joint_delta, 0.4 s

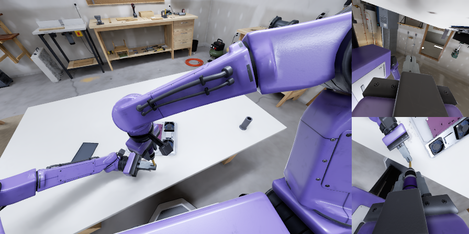R joints 156 4 57 114 -8 -68 37, 325 34 262, 0 0 -100, 77 -63 0, 32. L joints 80 53 56 107 27 -65 60, 328 43 100, -32 -95 0, 95 -32 0, 2. Torso joints 710. Base. Camera 126 -17 663, 64 -15 -75, -22 -97 0

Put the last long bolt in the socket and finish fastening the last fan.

R501501501500501499500468 L506503500505500501504503
